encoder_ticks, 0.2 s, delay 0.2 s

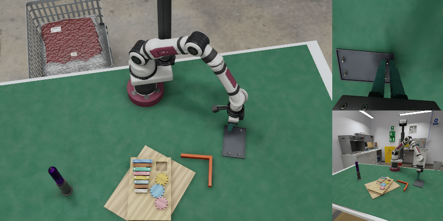R joints -53 46 98 -11 42 -31, 258 337 24, 0 0 -100, -95 30 0, 9. Camera 978 -49 1504, -50 7 -87, 16 99 -1
1450,2573,3163,1919,2524,1698,9

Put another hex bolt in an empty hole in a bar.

1451,2582,3162,1922,2515,1700,19
